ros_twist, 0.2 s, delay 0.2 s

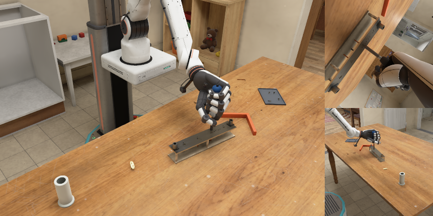R 723 -233 160, 48 -85 -20, 83 52 -20, 0, tips 49 91 145, 29 59 91, 8 55 93, -13 49 87, -30 47 84. Base. Camera 1178 -887 717, -60 58 -55, 69 72 1

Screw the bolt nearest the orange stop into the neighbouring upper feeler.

twist: {linear: {x: 0.002, y: 0.001, z: 0.001}, angular: {x: 0.00, y: 0.00, z: 0.00}}
gripper: {position: 0.000}
thumb: {thumb_x: 0.000, thumb_y: 0.000, thumb_z: 0.000}
index: {index_x: 0.000, index_y: 0.000, index_z: 0.000}
middle: {middle_x: 0.000, middle_y: 0.000, middle_z: 0.000}
ring: {ring_x: 0.000, ring_y: 0.000, ring_z: 0.000}
little: {little_x: 0.000, little_y: 0.000, little_z: 0.000}
cmd_vel: {linear: {x: 0.000, y: 0.000}, angular: {z: 0.00}}
